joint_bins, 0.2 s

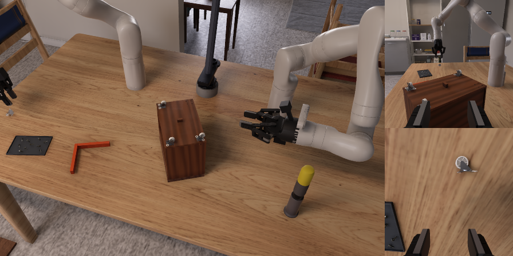R joints -55 50 -9 69 -2 75 -21, 424 -703 112, -4 29 -96, -94 -32 -6, 41. L joints -38 47 -10 108 -53 95 -24, 411 249 270, -8 -99 -7, -100 8 0, 40. Camera 1150 309 967, -67 -22 -71, -32 95 1

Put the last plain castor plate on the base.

122 146 131 102 128 140 135 121 128 128 128 128 128 128 128 120
